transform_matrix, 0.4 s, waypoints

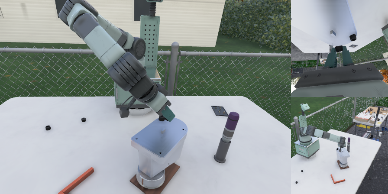R 468 83 251, -28 59 -76, -90 -44 0, 22. Camera 923 -43 551, -89 10 -45, 9 100 4
matrix: 0.331 -0.900 -0.285 0.468 -0.679 -0.437 0.590 0.083 -0.655 -0.002 -0.755 0.251; gripper: 0.022

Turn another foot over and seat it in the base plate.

matrix: 0.212 -0.917 -0.338 0.498 -0.494 -0.399 0.773 0.017 -0.843 0.003 -0.537 0.245; gripper: 0.000
